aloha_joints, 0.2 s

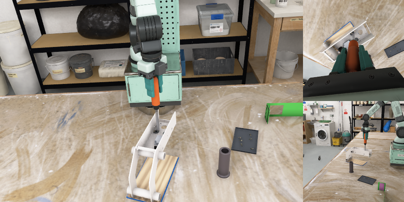R joints 3 14 13 121 -4 46 -36, 377 24 1066, 0 0 -100, -75 67 0, 29. Camera 1247 88 1579, -84 -8 -54, -4 100 -8
[0.054, 0.238, 0.220, 2.106, -0.065, 0.801, -0.635, 0.31]

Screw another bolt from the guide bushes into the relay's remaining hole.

[0.055, 0.236, 0.220, 2.105, -0.065, 0.804, -0.635, 0.00]
